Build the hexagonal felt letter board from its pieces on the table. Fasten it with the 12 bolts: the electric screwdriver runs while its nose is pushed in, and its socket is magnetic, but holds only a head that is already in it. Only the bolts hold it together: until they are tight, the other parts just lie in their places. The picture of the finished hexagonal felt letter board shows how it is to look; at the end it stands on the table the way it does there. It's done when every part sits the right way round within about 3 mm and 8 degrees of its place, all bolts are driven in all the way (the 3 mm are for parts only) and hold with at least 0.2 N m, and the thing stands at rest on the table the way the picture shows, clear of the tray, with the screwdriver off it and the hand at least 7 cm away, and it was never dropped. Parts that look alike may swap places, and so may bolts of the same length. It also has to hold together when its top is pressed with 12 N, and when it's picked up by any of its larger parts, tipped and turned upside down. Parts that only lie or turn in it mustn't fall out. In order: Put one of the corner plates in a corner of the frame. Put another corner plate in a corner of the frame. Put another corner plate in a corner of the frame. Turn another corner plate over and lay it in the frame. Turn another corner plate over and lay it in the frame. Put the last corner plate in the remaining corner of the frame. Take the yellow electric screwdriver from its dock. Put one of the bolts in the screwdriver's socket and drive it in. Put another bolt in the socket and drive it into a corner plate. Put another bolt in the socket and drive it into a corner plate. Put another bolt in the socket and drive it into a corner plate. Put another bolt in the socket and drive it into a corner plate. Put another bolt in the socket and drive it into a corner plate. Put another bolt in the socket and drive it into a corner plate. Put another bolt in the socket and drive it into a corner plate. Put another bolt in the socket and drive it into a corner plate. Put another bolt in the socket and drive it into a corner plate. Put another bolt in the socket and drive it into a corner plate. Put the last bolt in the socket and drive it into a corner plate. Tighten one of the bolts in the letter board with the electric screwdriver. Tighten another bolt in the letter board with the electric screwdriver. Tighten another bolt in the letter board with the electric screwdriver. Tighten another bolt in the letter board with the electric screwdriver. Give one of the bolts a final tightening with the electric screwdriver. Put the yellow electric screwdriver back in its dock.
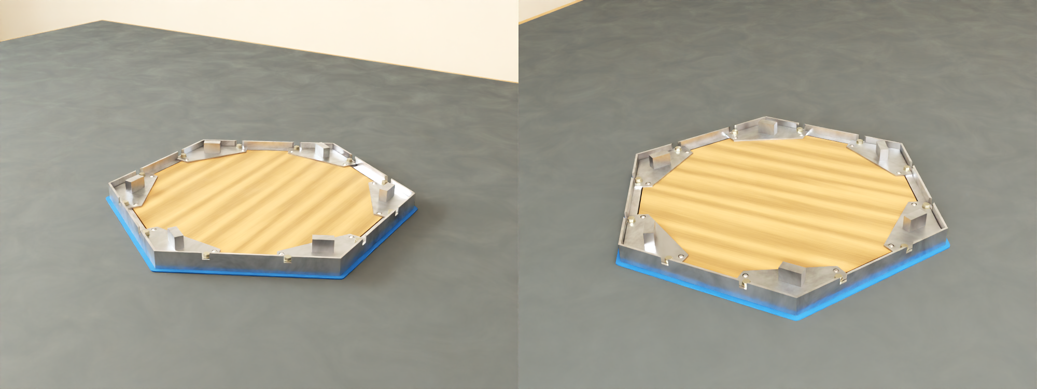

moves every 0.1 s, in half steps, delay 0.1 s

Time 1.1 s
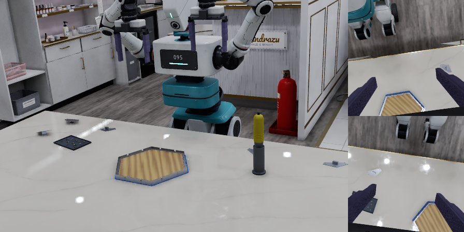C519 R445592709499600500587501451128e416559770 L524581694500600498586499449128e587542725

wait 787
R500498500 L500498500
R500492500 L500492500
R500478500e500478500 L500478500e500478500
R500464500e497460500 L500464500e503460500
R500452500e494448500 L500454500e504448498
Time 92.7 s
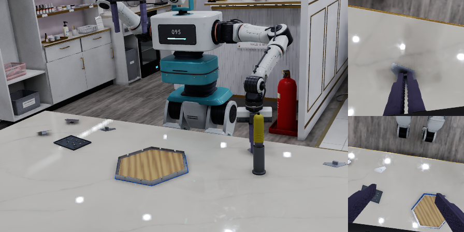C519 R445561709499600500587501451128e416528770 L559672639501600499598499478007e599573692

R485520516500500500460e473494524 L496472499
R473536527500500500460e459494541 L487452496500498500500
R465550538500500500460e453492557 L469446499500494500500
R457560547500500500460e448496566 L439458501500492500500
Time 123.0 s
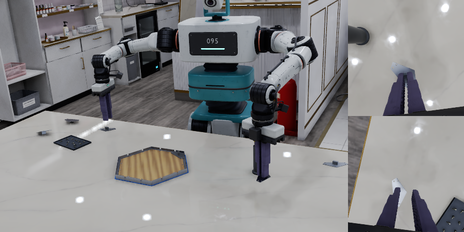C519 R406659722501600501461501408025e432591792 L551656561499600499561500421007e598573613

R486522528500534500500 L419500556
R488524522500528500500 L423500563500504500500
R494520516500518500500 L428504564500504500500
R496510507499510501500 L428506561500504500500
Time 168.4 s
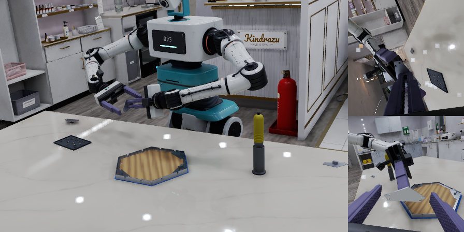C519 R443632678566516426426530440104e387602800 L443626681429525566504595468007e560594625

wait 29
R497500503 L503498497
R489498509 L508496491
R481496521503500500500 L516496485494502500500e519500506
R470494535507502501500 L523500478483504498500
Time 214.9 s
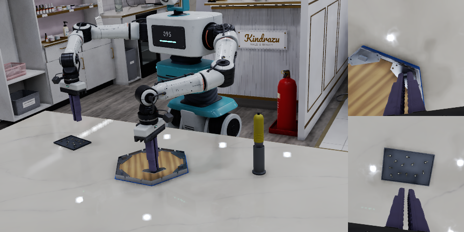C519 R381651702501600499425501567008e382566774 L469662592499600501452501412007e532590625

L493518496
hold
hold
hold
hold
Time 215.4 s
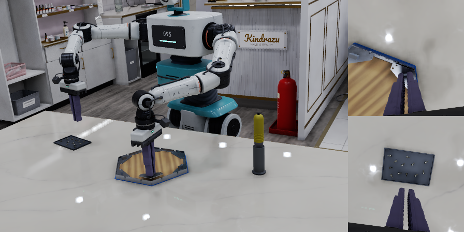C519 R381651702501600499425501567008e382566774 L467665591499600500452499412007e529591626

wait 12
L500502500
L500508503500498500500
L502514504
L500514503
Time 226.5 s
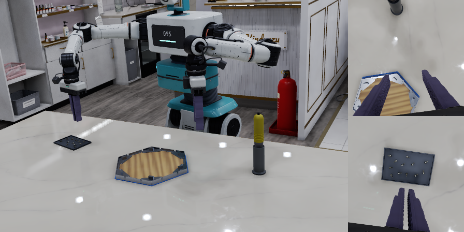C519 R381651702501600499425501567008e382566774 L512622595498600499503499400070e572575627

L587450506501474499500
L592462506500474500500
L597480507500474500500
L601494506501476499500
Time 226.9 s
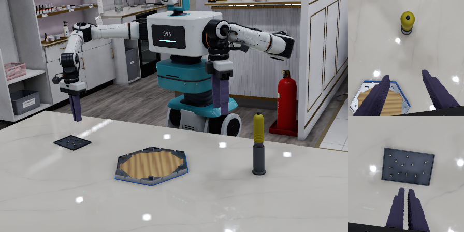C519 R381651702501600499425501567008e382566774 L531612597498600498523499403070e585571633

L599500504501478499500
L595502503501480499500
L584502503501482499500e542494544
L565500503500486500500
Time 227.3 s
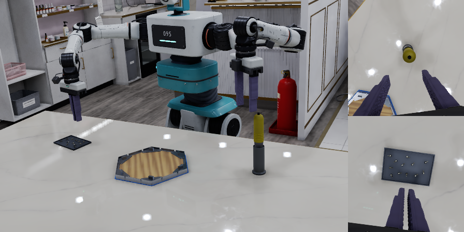C519 R381651702501600499425501567008e382566774 L551612598499600499539499408070e599568644

L544500502500492500500
L526500502501496499500
hold
L503500500
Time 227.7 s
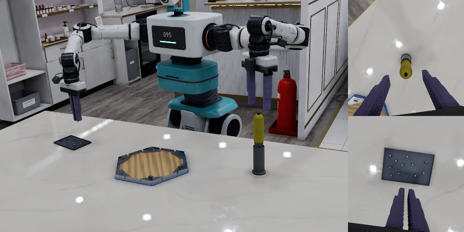C519 R381651702501600499425501567008e382566774 L560612598499600499544500410070e604567650

hold
L500500500
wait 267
L500500500500500500484
R499502499500494500500 L500508500
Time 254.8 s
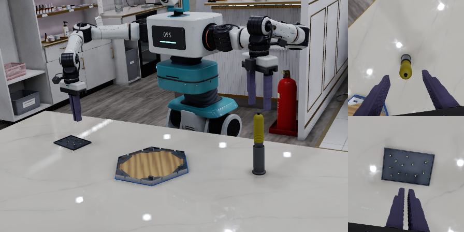C519 R381651702501600499425501567008e382566774 L560612598499600499544500410070e604567650

R496504499500486500500 L500518500
R493508496500474500500 L499536501
R490510493500464500500 L499552501
R488512492500456500500 L497562500e507502510
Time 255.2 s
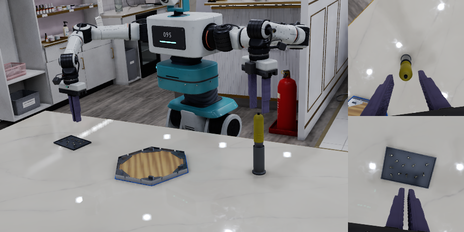C519 R380652702501600500419501558008e382567773 L559616599499600499544500410054e605567651

R488514492500450500500e502504489 L497566500
R488514492500448500500 L496568502
R488510492499448501500 L499564501
R487512493499448501500 L500554500
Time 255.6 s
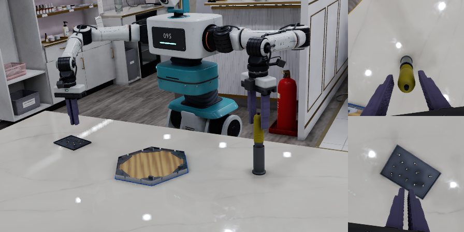C519 R377655700501600500403501525008e382569771 L559631599499600500544500410054e606568652

R487514493500448500500 L500542500
R488512492501448501500 L500530500
R488512492500446500500 L500520500
R488512492500446500500 L500510500
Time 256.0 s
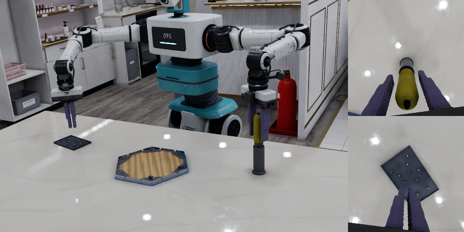C519 R373657699501600501401501486008e383571769 L559641599499600499544500410054e606567652

R488512492500448500500
R490512493500448500500
R490512493499448501500
R490512493499448501500e502502491
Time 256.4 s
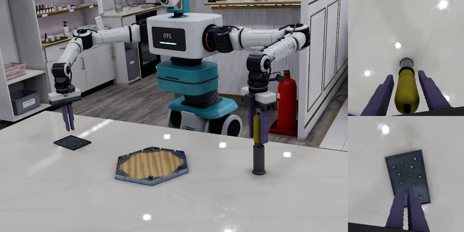C519 R370660697501600501415501448008e383573767 L559642599499600499544500410054e606567652

R490514493500448500500 Le501498501
R490514493500448500500
R490514493500448500500
R488510492499448501500
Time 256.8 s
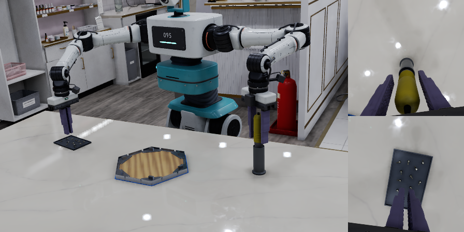C519 R367663696501600501442501419008e384575764 L559642599499600499544500410054e606567652

R491514495500448500500
R490516493500448500500e505504486
R488516492500448500500
R490516493500450500500
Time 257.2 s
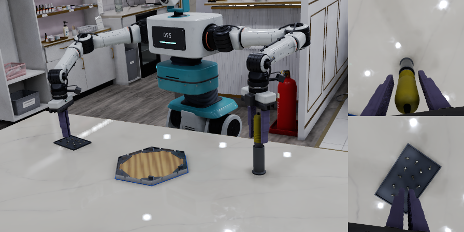C519 R364666693500600501478501403008e385577762 L559642599499600499544500410054e606567652

R493518496500456500500
R494512497499468501500
R497508497499480501500
hold
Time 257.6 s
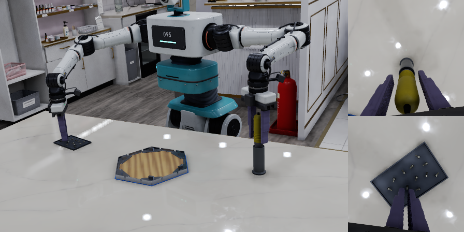C519 R362669692500600501510501401008e385579760 L559642599499600499544500410054e606566652

R499500499500498500500
hold
hold
L500500500500500500460
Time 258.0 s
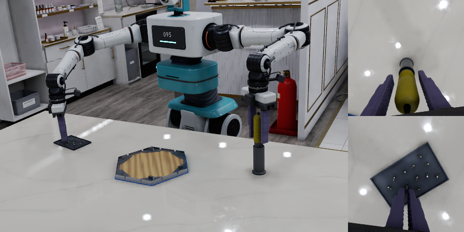C519 R362670691500600500514500401008e386579759 L559642599499600499544500410054e606566652

L500500500500500500460
L500500500500500500460
L500500500500500500460
L499500504500500500490
L499500504500500500490
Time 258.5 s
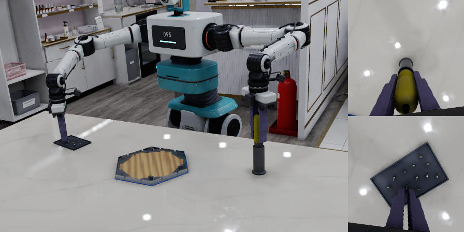C519 R362670691500600500514500401008e386579759 L559642598499600499544500410034e606566652

L500500503501500501490
hold
hold
hold
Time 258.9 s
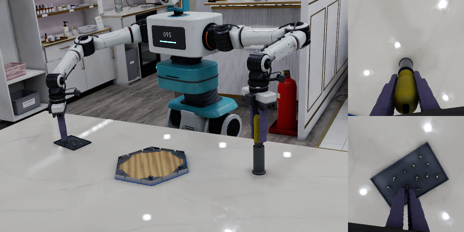C519 R362670691500600500514500401008e386579759 L559642598499600499544499410034e606566652

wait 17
R500504500 L499496501
R500512500 L499488501
R500518500501500501500 L499470501e501508501
R499518501 L499448501
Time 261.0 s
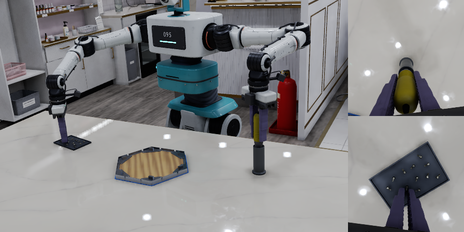C519 R362671691500600501514501401008e386580759 L559640599499600499544500410034e606566652

R500512500 L500430500
R500506500 L500412500
L499404499
L500412500
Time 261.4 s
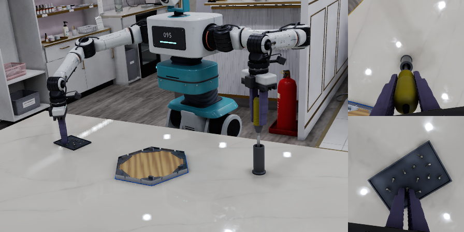C519 R362673691499600501514501401008e386581758 L559624599498600499544500410034e606567652

L500428500
L500452500
L500472500
hold
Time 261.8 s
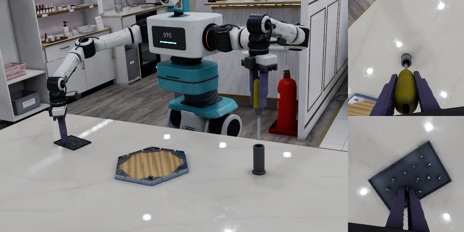C519 R362673691499600501514501401008e386581758 L559610599498600499544500410034e604568650

L499496499
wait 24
R500506500500500500492
hold
hold
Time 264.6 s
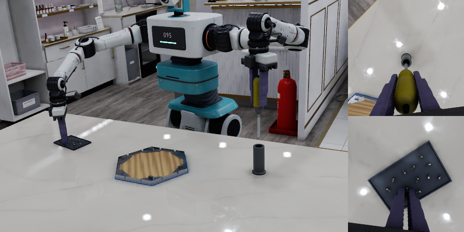C519 R362673691500600501514501401008e386581758 L559610599499600499544500410034e604568649

hold
hold
hold
hold
hold
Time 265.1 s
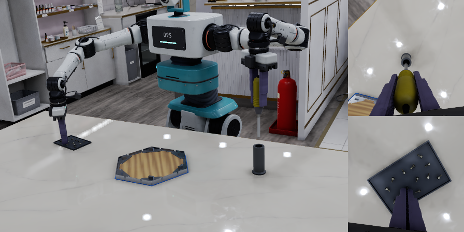C519 R362673691500600501514501401002e386581758 L559610599499600499544500410034e604568649

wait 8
L499498501
R500498503 L493498505
R500490503 L485498511
R501478501497502497500 L467498524
R507468504493506493500 L451498536
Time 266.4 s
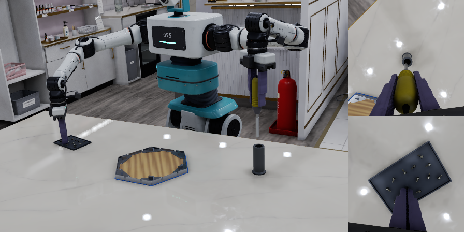C519 R362672691499600501514501401001e386581759 L557610600499600499544500410034e604568649

R515464511488512489500 L437496548
R522466520485516486500 L429496557
R532472530482520484500 L426498560
R540478537478524480500 L425500558
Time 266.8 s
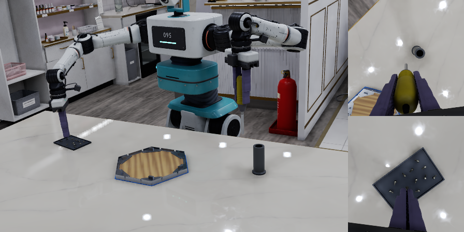C519 R365665694506600493506492400001e383578769 L545610610499600499544499410034e602568647

R543486542478524477500 L423500557
R542494544478524474500 L423500560
R543496542480524471500 L423502560
R543494542480524471500 L423504563
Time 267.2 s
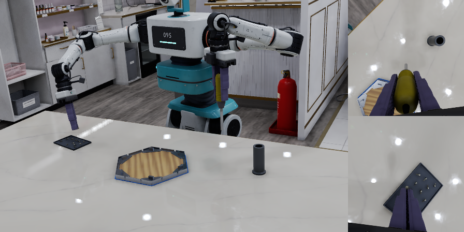C519 R374662703518595474485477404001e382579790 L528610623499600499544499410034e594571640

R543494539482524470500 L423504560
R543494536482522470500 L425502556500498500500e427508458
R543494536482520467500 L423502554e425502461
R540494539482520467500e526506567 L422506556e423490465
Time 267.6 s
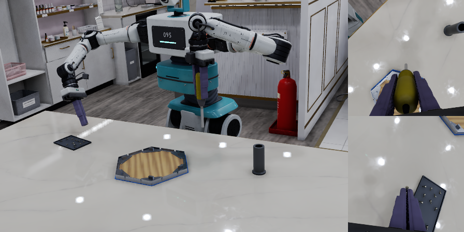C519 R384661711531584457462469413001e386580808 L511611636499600498545499411034e580574630

R541494541484520467500 L423506560e425476472
R546490539486518465500e528504558 L426500560e421470477
R545490536486518465500 L425502561e416470482
R548494536484516464500 L422506561e410472488
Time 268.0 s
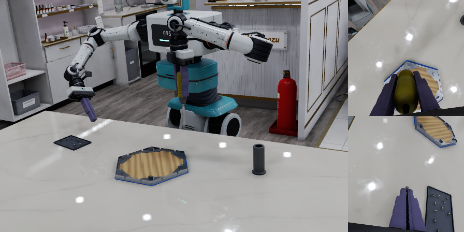C519 R394660720543569441442471424001e392580822 L495612649499600498545499411034e562569624

R547490516484514464500e514498521 L420502560
R555494491486512462500 L425504558
R554498468488512462500 L426506557
R548500457490510464500 L426510560
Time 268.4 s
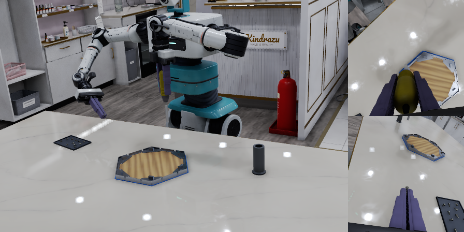C519 R405658723551548429427481434001e395581827 L478613662499600498545499411034e541564622

R542500451490508466500 L426506560
R536500452490508472500 L426506557
R531500458493506480500 L425504556
R524502465497502486500 L423504557
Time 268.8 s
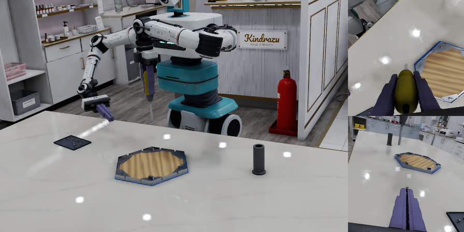C519 R415659712556529422420495440001e393590821 L462615675500600498545499411034e519563626

R517502472 L423504557
R512502481500502497500 L426504557
R508500491 L427502558500498503500
R503500497500500500500 L426502557
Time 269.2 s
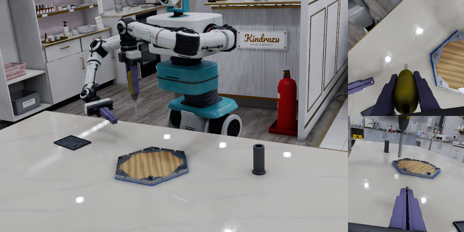C519 R419659706557524421419500442001e392594817 L445617688500600499545499411034e501563636

L425504556
L423504557e438492565
L430502553
L441500544
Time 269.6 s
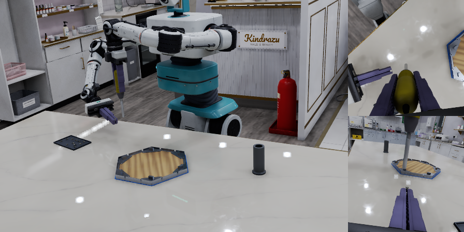C519 R420659706557524421419500442001e392594816 L429618701500600499546499411034e486562650

L459502530
L472502518
L486500509
L496498502500500500500
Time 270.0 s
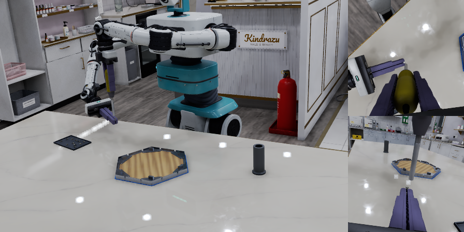C519 R420659706557524421419500442001e392594816 L419619708499600498546499411034e478562660

hold
hold
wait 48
L501498501
L503504503
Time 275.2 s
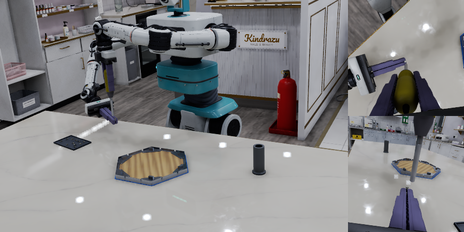C519 R420659706557524421419500442001e392594816 L418619708499600498546499411034e478562660

L506510505
L507512504
L507510504
L503510503
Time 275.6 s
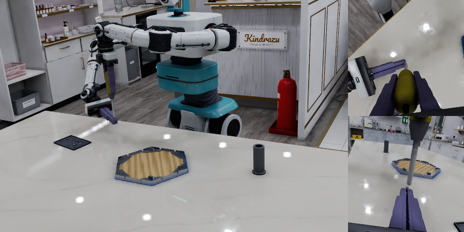C519 R420659706557524421419500442001e392594816 L420621709499600498546499411034e478563660

L501512501
L501512501
R500496500 L501510501
L500510500
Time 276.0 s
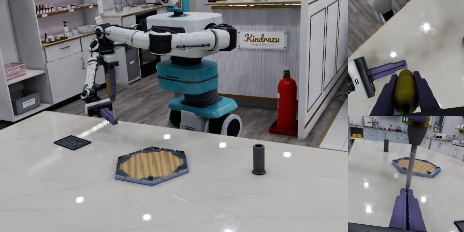C519 R420660706557525421419500442001e392594816 L420624710498600498546499411034e478564659

hold
L501508499
hold
hold
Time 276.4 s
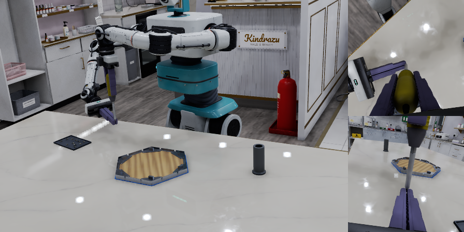C519 R420660706556524421419500442001e392594816 L420624709499600498546499411034e478565659

L500504500
L500500500
L500494500
L500492500
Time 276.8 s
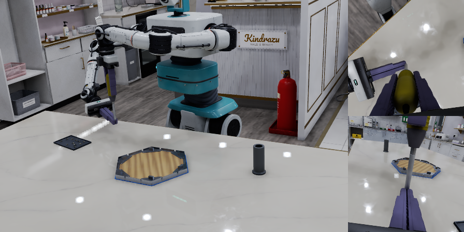C519 R420659706557524421419500442001e392594816 L420624709499600498546499411034e478565659

L500492500
hold
hold
hold
hold
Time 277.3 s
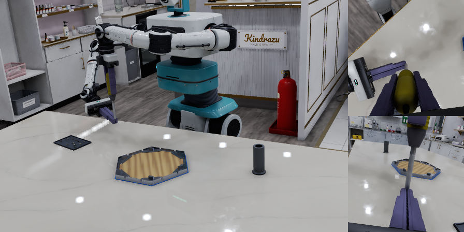C519 R420659706557523421419500442001e392594816 L420623709499600498546499411034e478564659

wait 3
R500502500500500500514
R500504500500500500508
hold
R501502501
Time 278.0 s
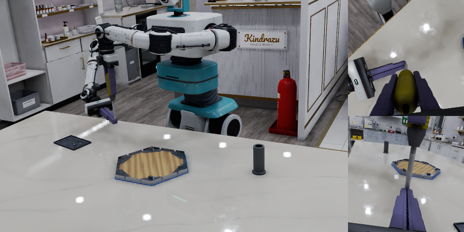C519 R420659706557523421419500442001e392594816 L420623709499600498546499411034e478564659

hold
hold
hold
hold
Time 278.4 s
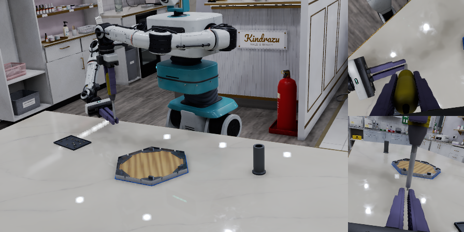C519 R420659706557523421419500442008e392594816 L420623709499600498546499411034e478564659

hold
hold
hold
hold
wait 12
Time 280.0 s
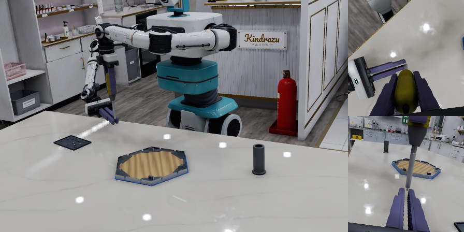C519 R420659706557523421419500442008e392594816 L420623709499600498546499411034e478564659

hold
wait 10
R499500501 L500496500
R493500507 L500488500500496500500
R487502518501500501500 L503480497500490500500
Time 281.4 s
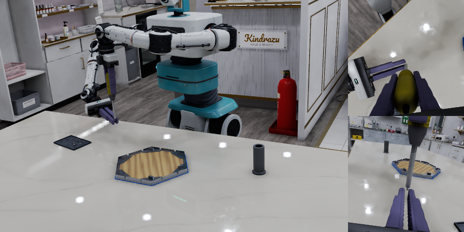C519 R420659706557523421419500442008e392594816 L420622709499600498546499411034e478564659

R477504531507500507500 L515476484500484500500e513482482
R469504534515500511500 L531480466500476500500
R458496519523498519500 L549494447500464500500
R449492499534498525500 L559508435501454499500
